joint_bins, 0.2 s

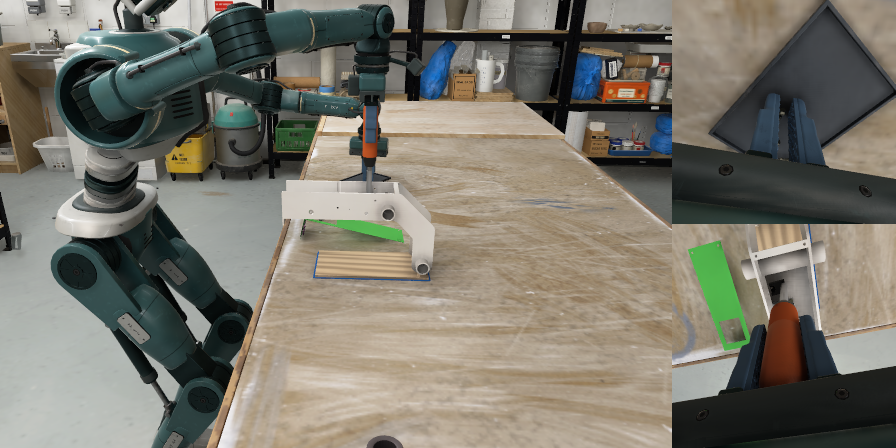R joints 113 25 -103 79 -69 91 52, 515 -116 286, 0 0 -100, 0 -100 0, 29. L joints 52 49 -52 63 -114 86 -94, 526 437 15, 0 0 -100, -98 17 0, 10. Torso joints 355. Base. Camera 487 -1218 560, -3 92 -39, 100 4 0

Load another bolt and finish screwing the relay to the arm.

128 128 128 128 128 128 128 1 130 127 127 122 128 128 124 23 128 128 128 128
